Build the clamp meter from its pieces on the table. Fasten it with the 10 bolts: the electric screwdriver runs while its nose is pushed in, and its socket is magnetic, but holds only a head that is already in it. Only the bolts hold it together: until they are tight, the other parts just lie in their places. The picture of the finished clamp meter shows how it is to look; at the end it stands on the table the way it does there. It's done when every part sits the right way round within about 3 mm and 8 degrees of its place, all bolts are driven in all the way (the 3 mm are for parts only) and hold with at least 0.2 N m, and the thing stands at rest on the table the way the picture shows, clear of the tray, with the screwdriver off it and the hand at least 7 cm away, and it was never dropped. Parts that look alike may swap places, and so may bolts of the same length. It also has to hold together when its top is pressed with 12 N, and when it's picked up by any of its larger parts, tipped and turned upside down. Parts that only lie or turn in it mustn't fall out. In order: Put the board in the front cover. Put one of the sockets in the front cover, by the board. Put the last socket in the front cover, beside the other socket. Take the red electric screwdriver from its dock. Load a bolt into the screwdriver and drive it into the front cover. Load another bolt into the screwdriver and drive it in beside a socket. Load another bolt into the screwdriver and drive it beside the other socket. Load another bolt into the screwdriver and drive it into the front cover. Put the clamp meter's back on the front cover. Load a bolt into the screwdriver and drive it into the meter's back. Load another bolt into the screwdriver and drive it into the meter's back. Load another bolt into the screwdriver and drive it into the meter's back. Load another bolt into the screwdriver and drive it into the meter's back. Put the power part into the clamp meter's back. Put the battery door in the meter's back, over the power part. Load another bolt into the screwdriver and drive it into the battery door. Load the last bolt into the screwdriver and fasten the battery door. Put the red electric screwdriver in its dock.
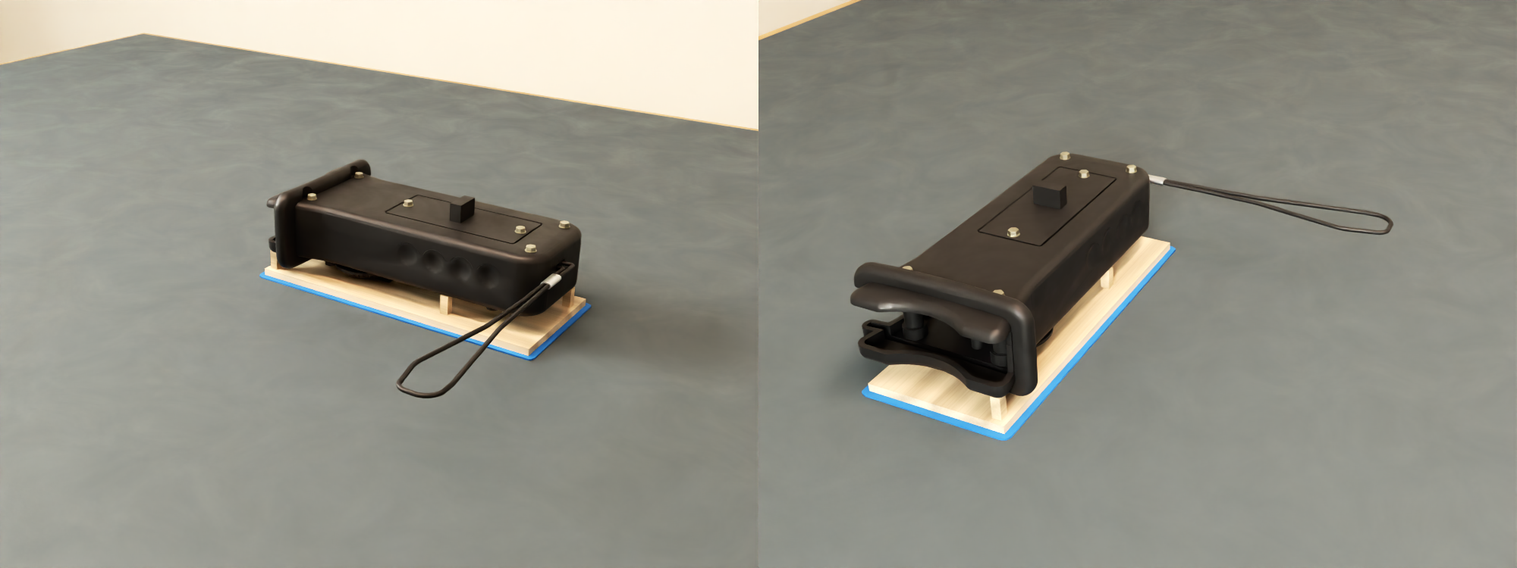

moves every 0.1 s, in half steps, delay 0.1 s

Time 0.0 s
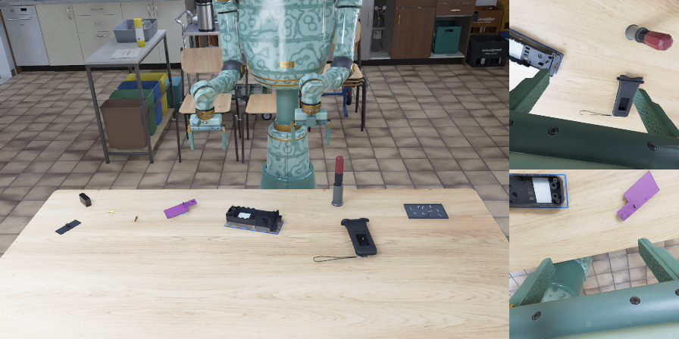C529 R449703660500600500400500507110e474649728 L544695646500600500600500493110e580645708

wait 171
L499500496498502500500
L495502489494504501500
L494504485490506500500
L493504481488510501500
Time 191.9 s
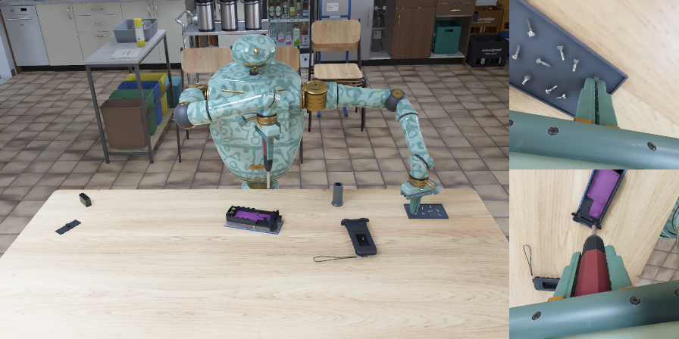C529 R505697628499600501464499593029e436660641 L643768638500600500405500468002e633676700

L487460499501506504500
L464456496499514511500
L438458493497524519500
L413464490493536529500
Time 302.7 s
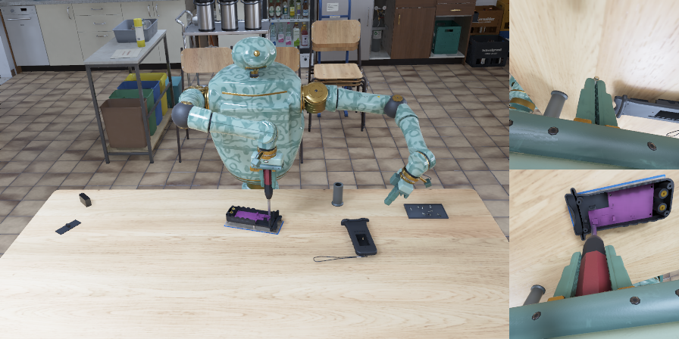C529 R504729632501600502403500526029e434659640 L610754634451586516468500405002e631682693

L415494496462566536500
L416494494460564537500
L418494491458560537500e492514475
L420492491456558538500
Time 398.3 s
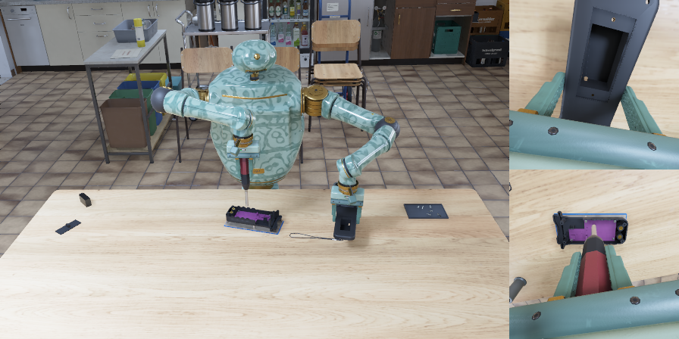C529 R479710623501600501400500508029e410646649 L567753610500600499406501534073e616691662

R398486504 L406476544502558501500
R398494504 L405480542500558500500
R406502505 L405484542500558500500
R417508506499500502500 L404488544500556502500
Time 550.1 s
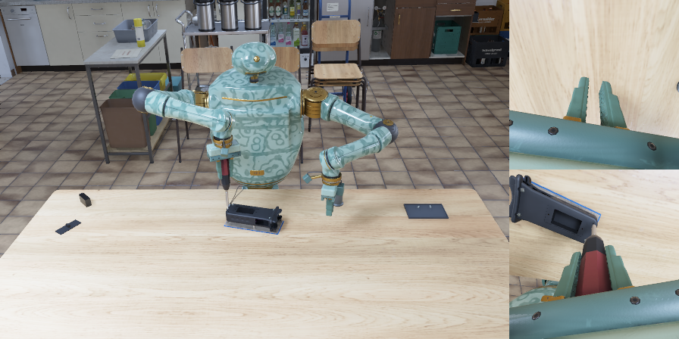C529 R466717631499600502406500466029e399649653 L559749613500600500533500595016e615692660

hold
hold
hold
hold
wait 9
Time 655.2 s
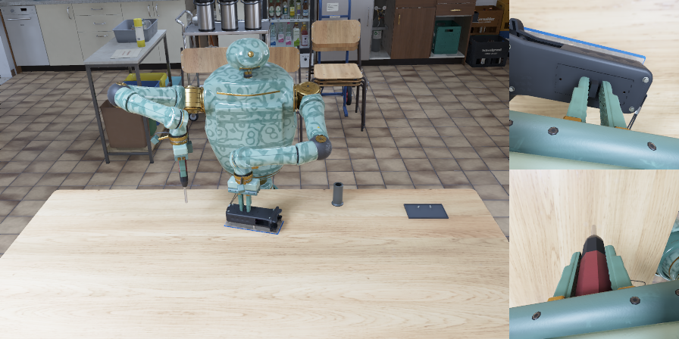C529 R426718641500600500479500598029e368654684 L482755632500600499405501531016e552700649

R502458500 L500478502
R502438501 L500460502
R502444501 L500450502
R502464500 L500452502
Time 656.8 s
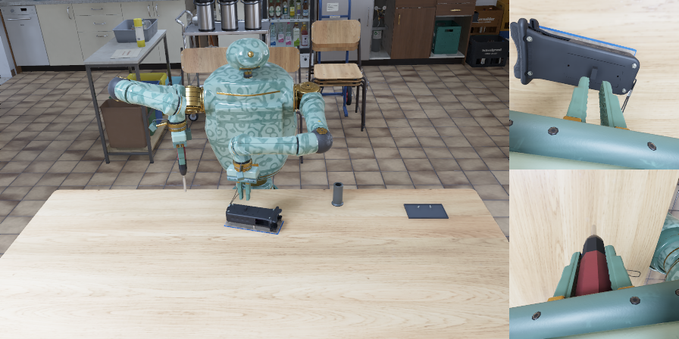C529 R427706641501600500479500598029e372649686 L483742632501600499405501531016e555692647

B501533501
B501542501
B501550500
R504496501 B501556500
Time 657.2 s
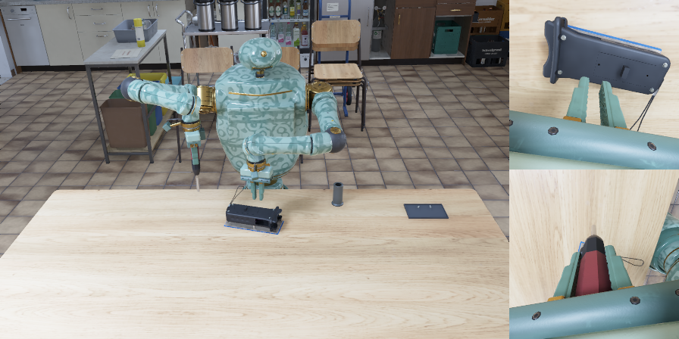C529 R444706640500600500479500598029e390649684 L500743631501600499405501531016e574692646

B501561500
B501564500
B501564501
B501565501
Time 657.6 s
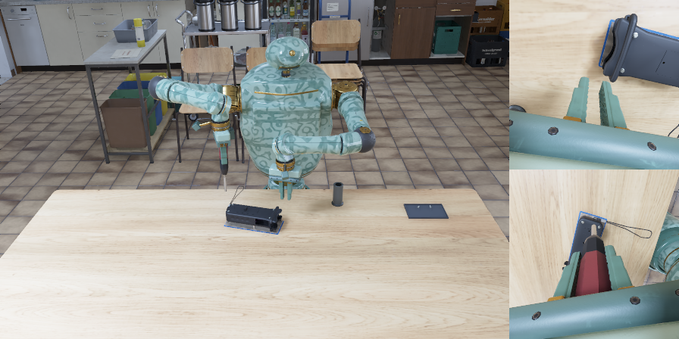C529 R472705638500600500479500598029e418649683 L527742630500600499405501531016e602692645

B500562501
B500557500
B501552500
B501545500
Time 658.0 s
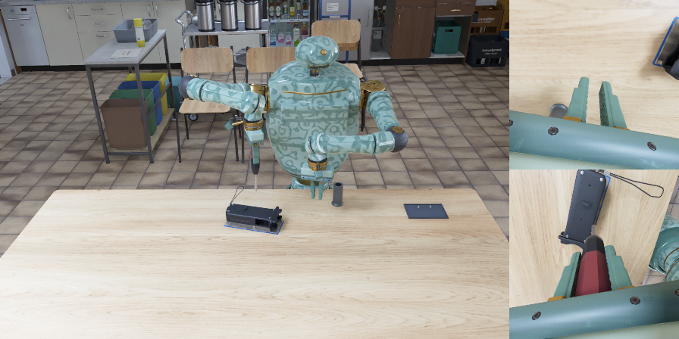C529 R496705638500600500478500598029e438649682 L552742629500600499405501531016e622692644

B501535501
B500526501
B500516500
hold
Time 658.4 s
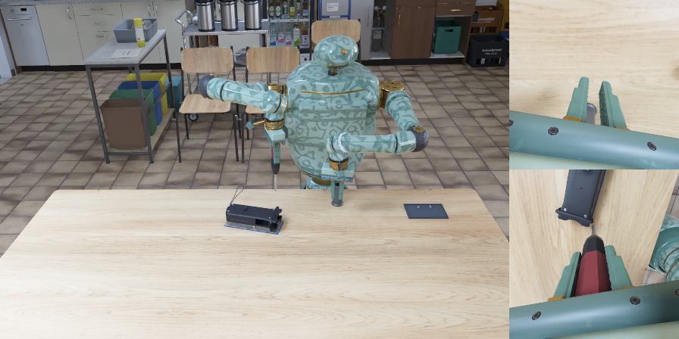C529 R513705637500600500478500598029e456649681 L569742629500600499405501531016e640692644

hold
hold
hold
hold
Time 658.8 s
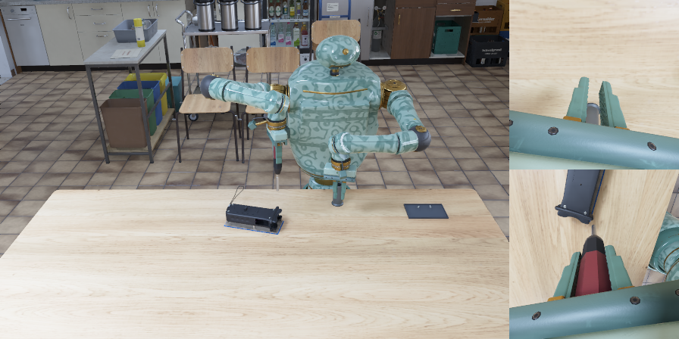C529 R513706637500600500478500598029e456649681 L569742628500600499405501531016e640692644

hold
hold
hold
hold
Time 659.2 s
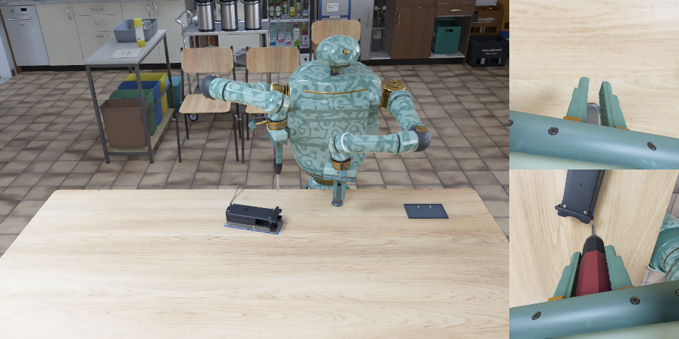C529 R513705637500600500478500598029e456649681 L569742628500600499405501531016e640692644

hold
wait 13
L500498502500500500495
R495492497 L504500501
R489486490 L511500501
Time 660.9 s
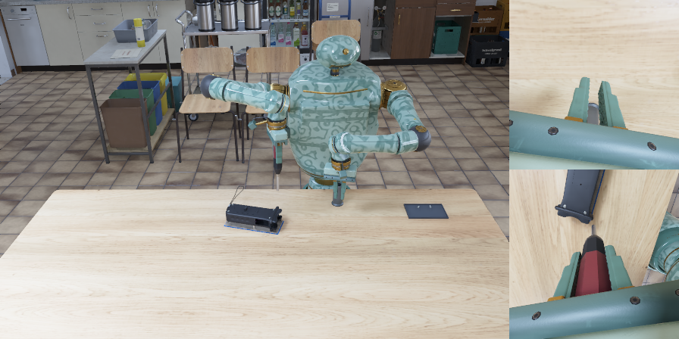C529 R513705636500600500478500598029e456649681 L569742629500600499405501531011e640692644

R478472479500500498500 L528502505
R466458469501500496500 L552500512
R469462473 L579498518500498500500
R477476481 L600498521
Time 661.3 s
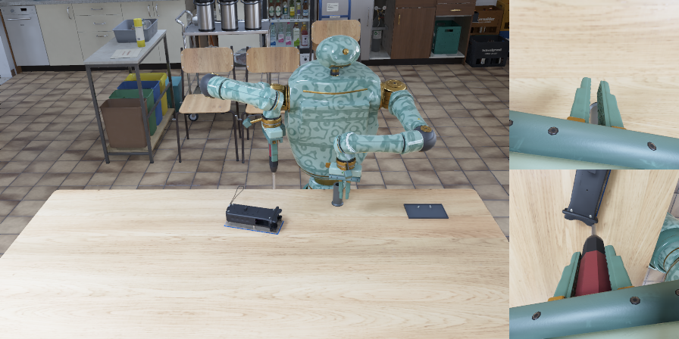C529 R507699631503600501478500598029e456647683 L578743630500600498405501530011e651692645

R489486490 L607498525502498500500
L604498528502498500500
L602504528
L601514527502498500500
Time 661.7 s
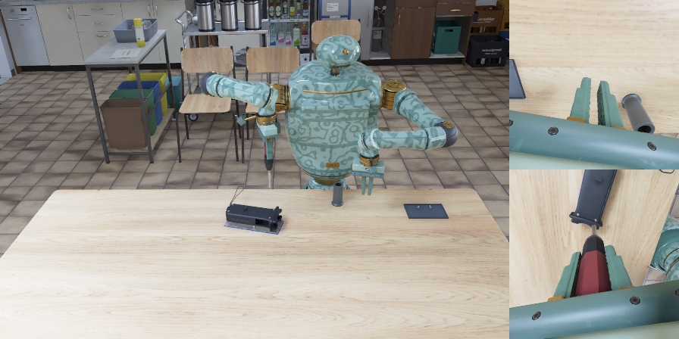C529 R505697629502600501478500598029e456647683 L598742634500600498404500529011e669692651

R500498502 L603518526
L603518524
L600518523
L596518524502498500500
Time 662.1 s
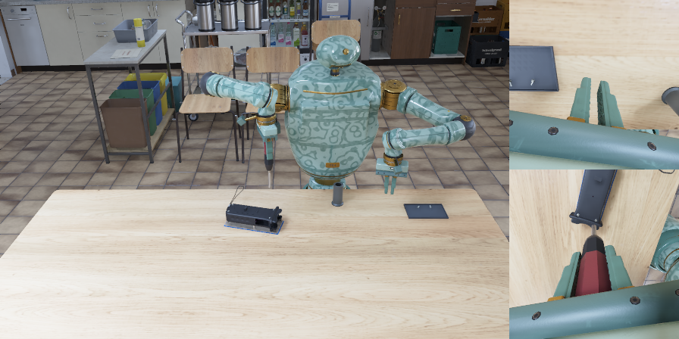C529 R505697629502600501478500598029e456647683 L623747640500600499404500528011e693692669

L599522525
L599528525500498500500
L596532524500498498500
L595532524500498498500
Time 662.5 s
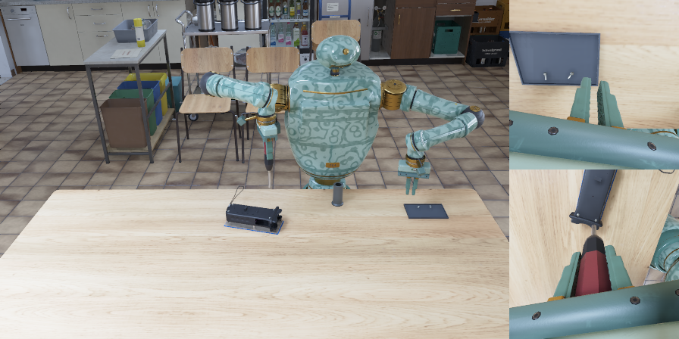C529 R505697629502600501478500598029e456647683 L645752645499600499404499527011e706689688

L583530521500498500500
L567526514
L545518507
L526510504
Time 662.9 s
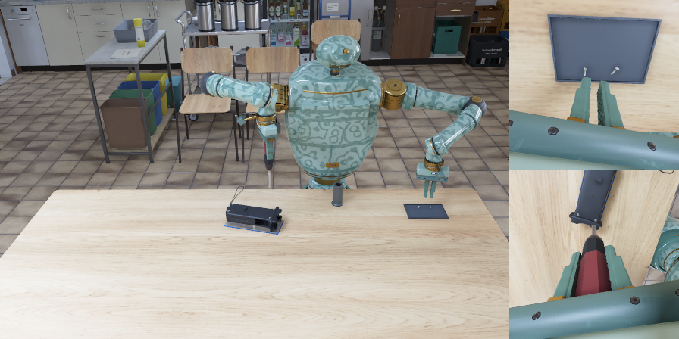C529 R505697629502600501478500598029e456647683 L662759648499600500403500526011e711686700

L511504503
hold
hold
L500498500500498500500
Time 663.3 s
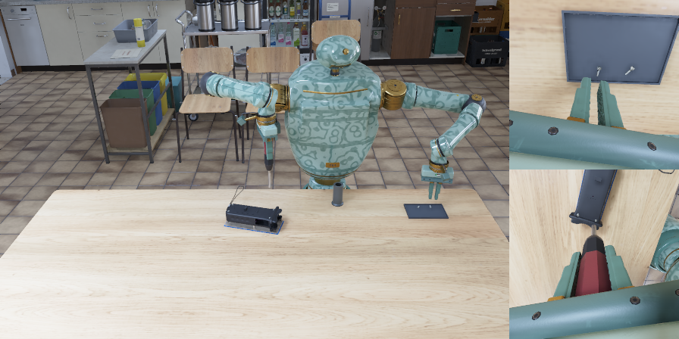C529 R505697629502600501478500598029e456647683 L664760649500600500403500526011e711686701

hold
hold
L498500500
hold
hold
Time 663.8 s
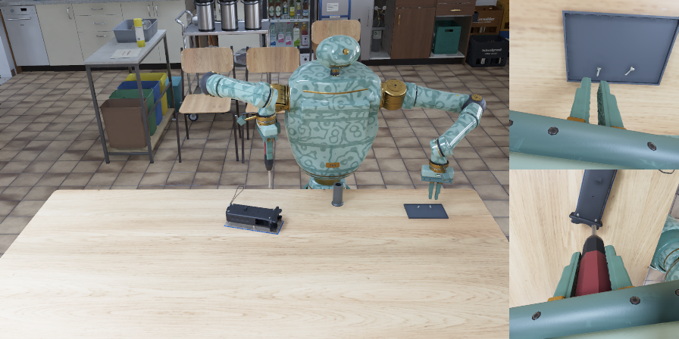C529 R505697629502600501478500598029e456647683 L664760649500600500403500525011e711686701

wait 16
L500500500
L497504497
L494512493500498500500
L491524490
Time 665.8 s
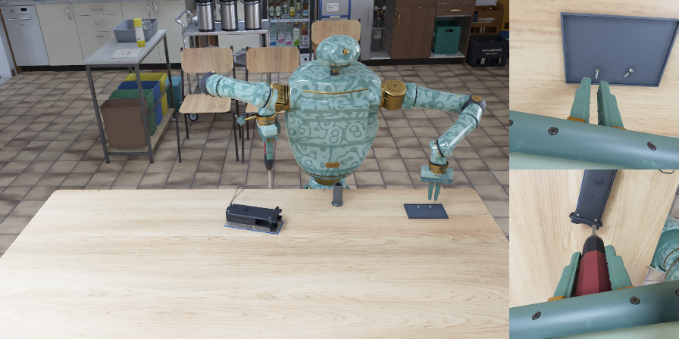C529 R505697629502600501478500598029e456647683 L663761648500600500403500524011e710687699

L491532488500498498500
L494530493
L498524499500498500500
L500516500
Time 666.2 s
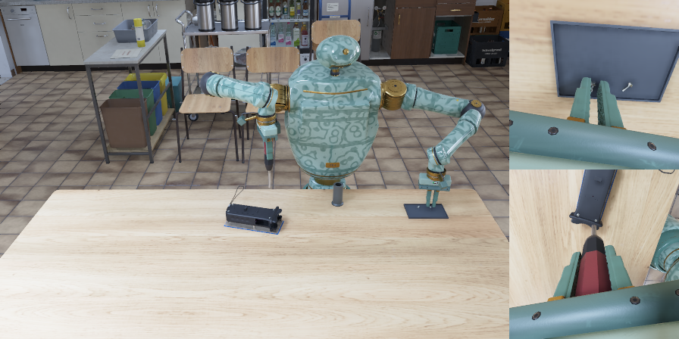C529 R505697629502600501478500598029e456647683 L662768646500600500403500523011e709690696

L500508502
hold
hold
L500498500500500500489
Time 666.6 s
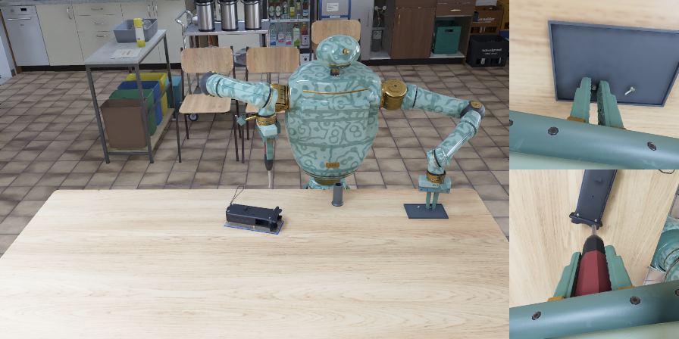C529 R505697629502600501478500598029e456647683 L662769646500600500403500523011e709691696

hold
hold
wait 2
L500500498
L499500494
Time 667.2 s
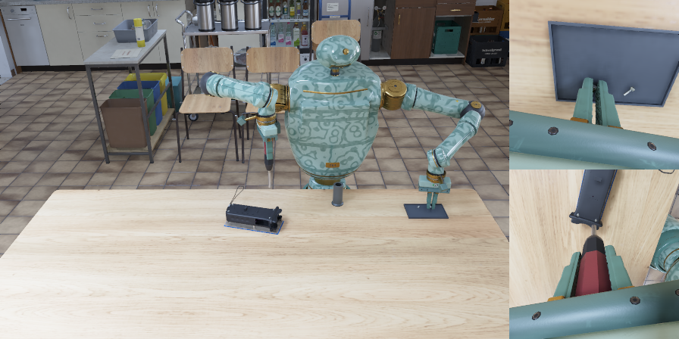C529 R505697629502600501478500598029e456647683 L662769646500600500403500523006e709691696

L500500492
L501500494
L501500496
L500500500500500500514
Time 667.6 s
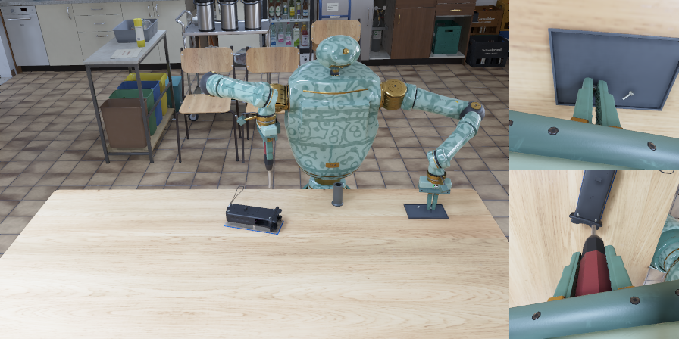C529 R505697629502600501478500598029e456647683 L662769644500600500403500523006e708691694

L500500502500500500504
L500500502
hold
L500500502
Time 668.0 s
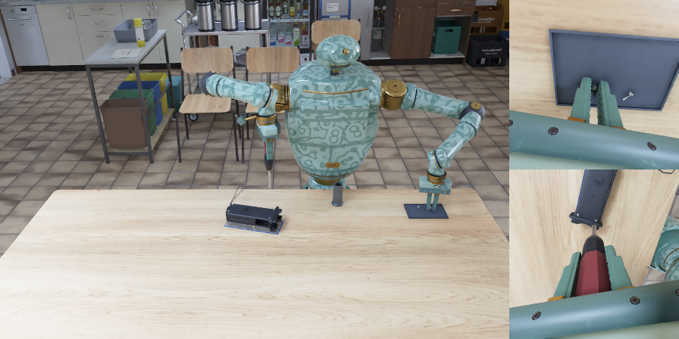C529 R505697629502600501478500598029e456647683 L662769644500600500403500523010e708691694

L502500508
L502500516
L503500520
L504498517
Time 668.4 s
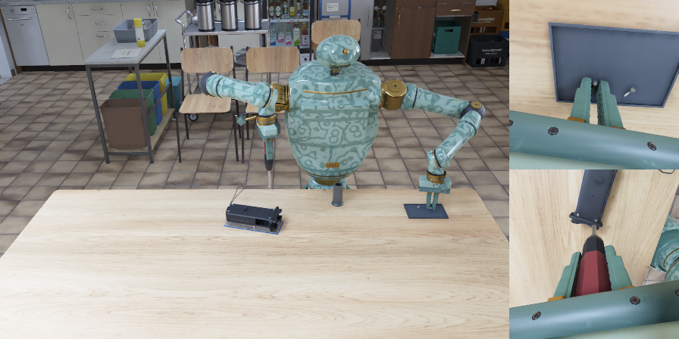C529 R505697629502600501478500598029e456647683 L662769647500600500403500523010e709691696

hold
hold
hold
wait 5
L500500502
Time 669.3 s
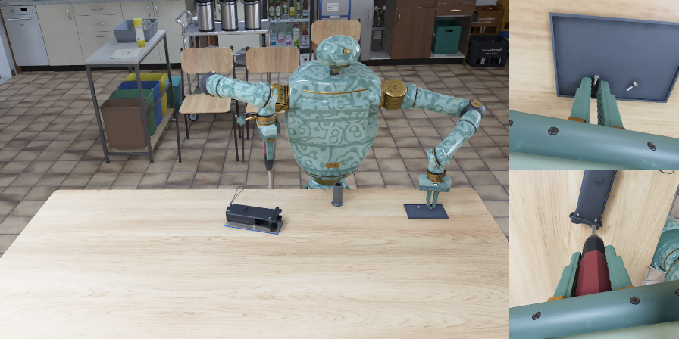C529 R505697629502600501478500598029e456647683 L663769648500600500403500523010e709690697

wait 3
L500498498
L499496496
L500498498
L500502500
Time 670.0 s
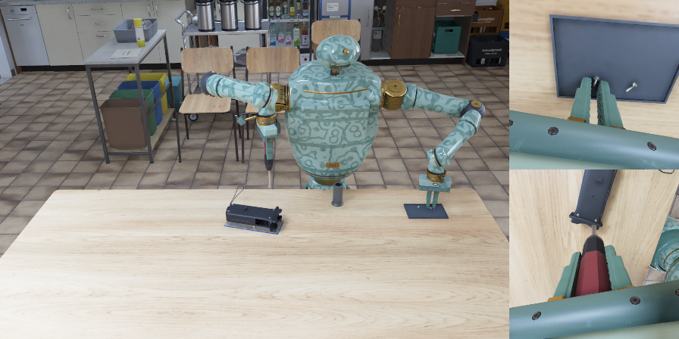C529 R505697629502600501478500598029e456647683 L663769647500600500403500523010e709690697

L500504502
L500504502
L500500502
hold
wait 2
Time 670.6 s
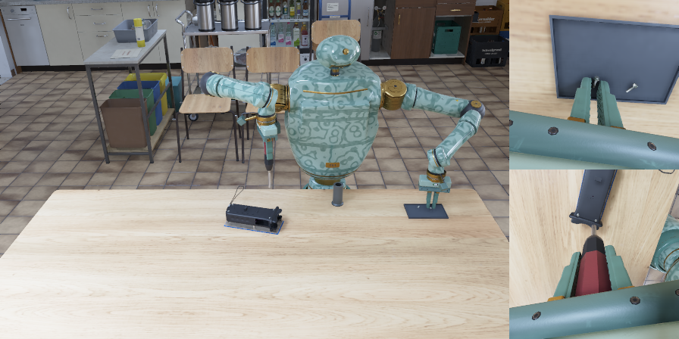C529 R505697629502600501478500598029e456647683 L663769647500600500403500523010e709691697

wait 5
L500498502
hold
hold
L500498500498500500490
hold
L500500502500500500500
hold
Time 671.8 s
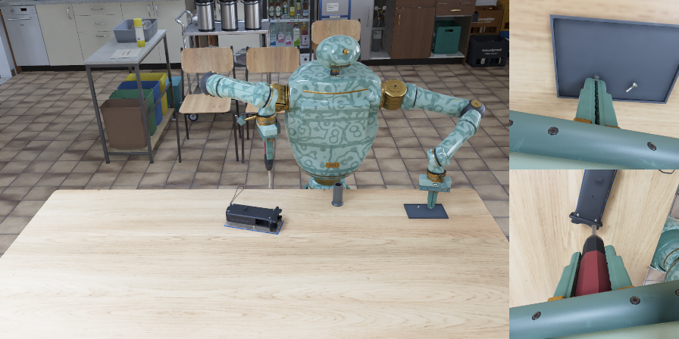C529 R505697629502600501478500598029e456647683 L663769647500600499403500523002e709690697

hold
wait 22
L500498500
L498492500
L498486500
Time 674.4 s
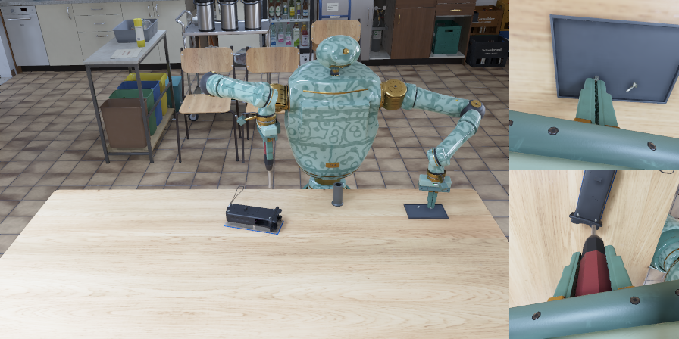C529 R505697629502600501478500598029e456647683 L662768647500600500403500523002e709690697

L496472499499502502500
L486460495499506506500
R506496501500498500500 L460456487498516517500
R516496498500494500500 L431460480495524528500
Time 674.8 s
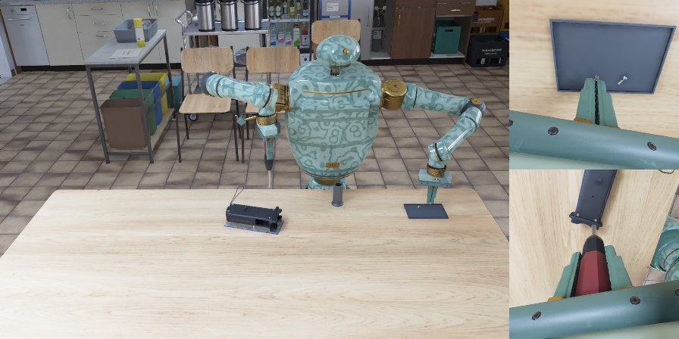C529 R506697629502600501478500598029e456647683 L658761646494600499404494529002e710689697

R536496495500486500500 L410466471489532538500
R558498492500478500500 L395472466484536543500
R578498489500472500500 L390478465478538546500
R589500486500466500500 L388480464475538547500
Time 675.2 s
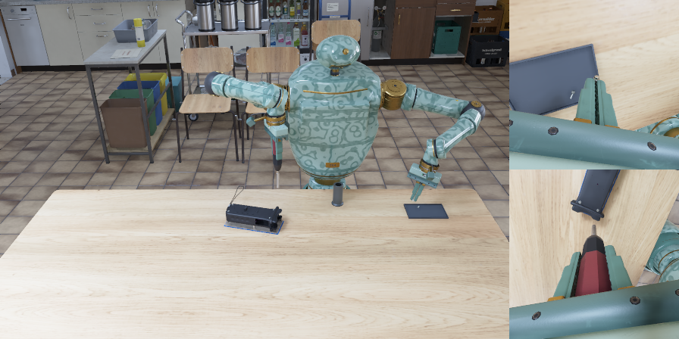C529 R517697627502600501463499593029e463645676 L636755639463593494421472554002e707692692

R598506486500464498500 L386484462472536546500
R601514485498462499500 L386488462470534546500
R599514484498462499500 L389490466466530545500e472544470
R599512484500462498500 L387490468462528546500
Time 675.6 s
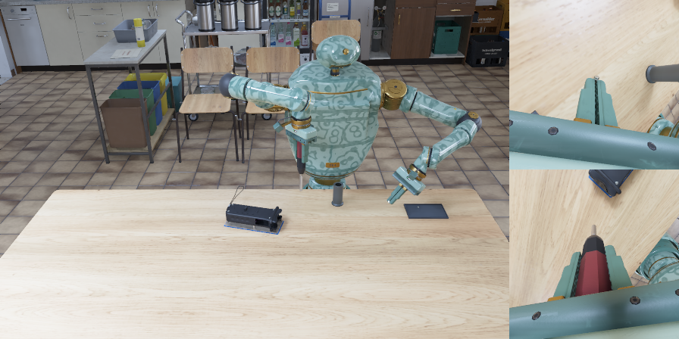C529 R539700623501600501438500579029e479644664 L611752631432573490450464579002e701701684

R596518487500464500500 L389494468460526545500
R589526486500464500500 L392500465457522544500
R585534487500464498500 L392506463455518544500
R578538489500468498500 L396508464457514542500
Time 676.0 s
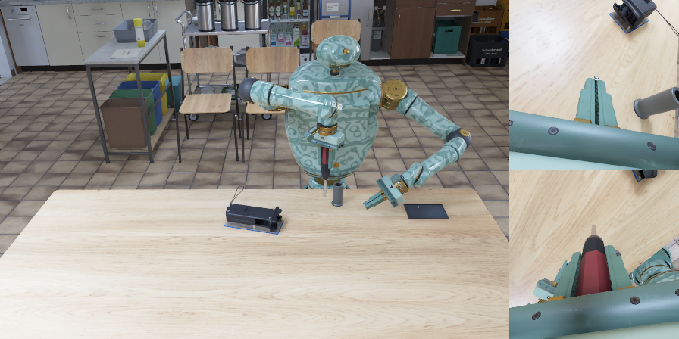C529 R559706620501600502419499559029e496646655 L587752623411543487476479595002e689717679

R562536491498474499500 L408508471460510537500
R544530495498482499500 L425508481466506529500
R522518499 L450506490478504520500
R509506502500496500500 L474502494488502511500
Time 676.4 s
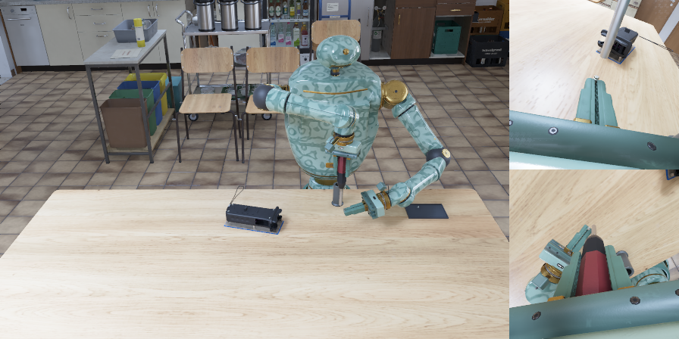C529 R569713618501600502412500547029e505651651 L571753618403518486485499599002e673733679

R502500501 L489500499
L496500501498498500500
hold
hold
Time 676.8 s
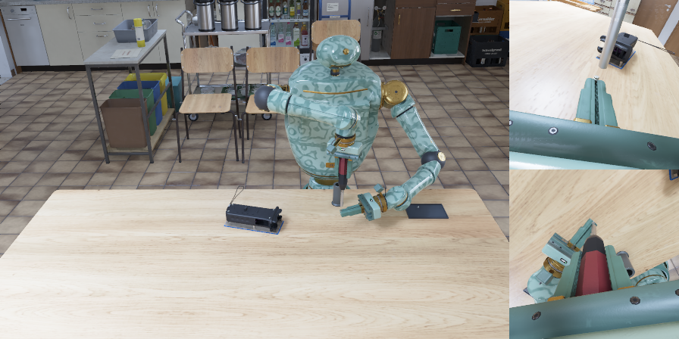C529 R570714618501600502411500546029e506651651 L569753618402516485485501599002e671735679

hold
R500498502
hold
hold
hold
L500498502
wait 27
R500500502
R500506500
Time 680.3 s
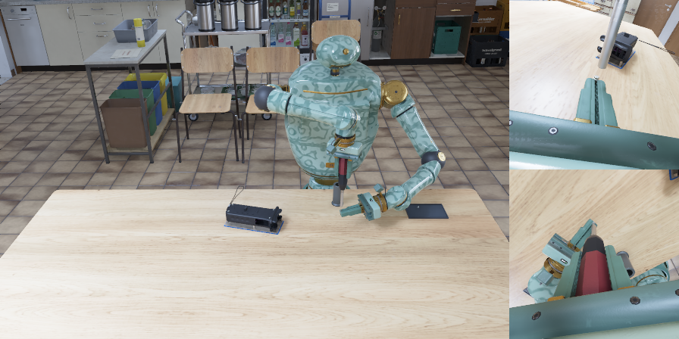C529 R570714618501600502411500546029e506651651 L569753618402516485485501599002e671735679

R500510500
R500512500
R500512500
R500508500
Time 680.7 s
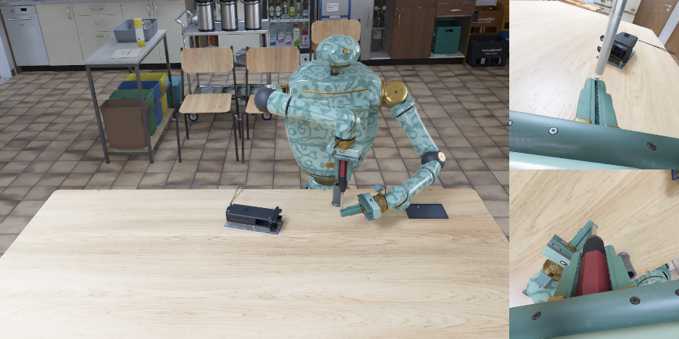C529 R570717618501600502411500546029e506653650 L569753618402516485485501599002e671735679

R500504500
R500504500
R500504500
R500506500
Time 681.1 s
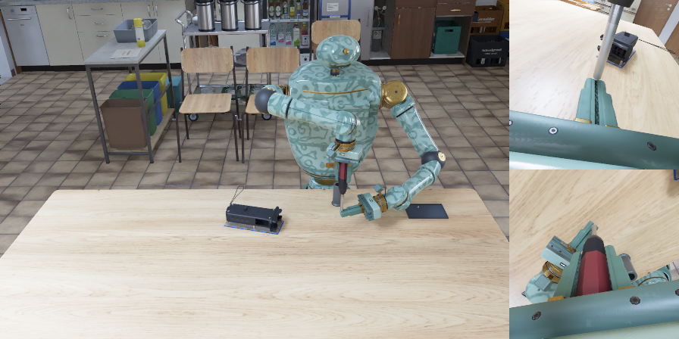C529 R570718618501600502411500546029e506653650 L569754618403517485485500599002e671735679

R500508502
R499508502
R499508502
R499510502
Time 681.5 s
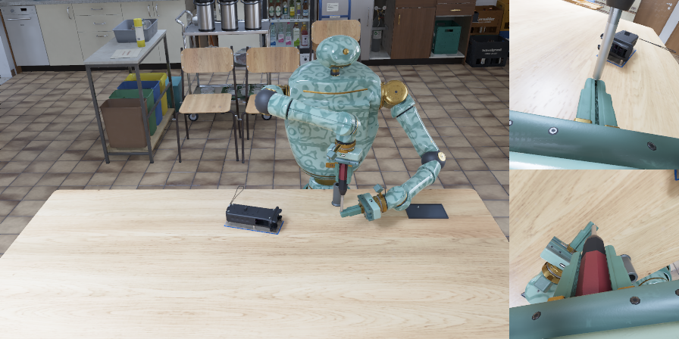C529 R570719618501600502411500546029e506654650 L569754618403517485485501599002e671735679

hold
hold
R500502502
R500496502
